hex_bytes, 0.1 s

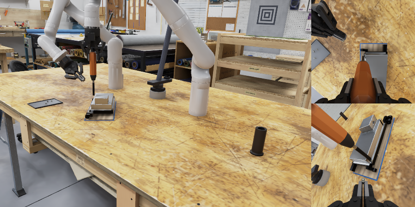R -402 318 1392, 75 54 -39, -66 62 -42, 2. L -313 184 1310, -1 100 0, 99 1 11, 32. Camera 1203, 1 31 95, 100 -5 0

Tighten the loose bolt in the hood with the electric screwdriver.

7DB7B881F84D86F6B6FFB800800800800800800FEB
